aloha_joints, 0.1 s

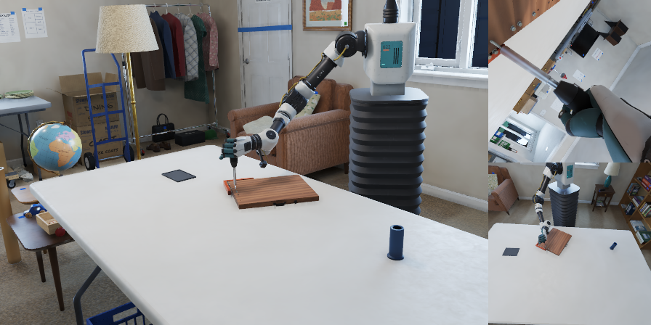R joints -6 43 61 -77 -38 46, 395 -692 173, 3 -100 -5, 100 3 0, 0, tips 35 64 102, 20 38 68, 6 37 67, -9 34 62, -23 34 57. Torso joints 420. Base. Camera 2206 -254 692, -94 -17 -29, -17 98 -4
[-0.104, 0.748, 1.065, -1.346, -0.658, 0.795, 0.00, 0.035, 0.064, 0.102, 0.020, 0.038, 0.068, 0.006, 0.037, 0.067, -0.009, 0.034, 0.062, -0.023, 0.034, 0.057, 0.420, 0.000, 0.000, 0.000]

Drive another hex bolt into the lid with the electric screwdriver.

[-0.105, 0.750, 1.070, -1.342, -0.660, 0.790, 0.00, 0.035, 0.065, 0.102, 0.021, 0.047, 0.057, 0.006, 0.045, 0.056, -0.010, 0.043, 0.051, -0.023, 0.043, 0.051, 0.420, 0.000, 0.000, 0.000]
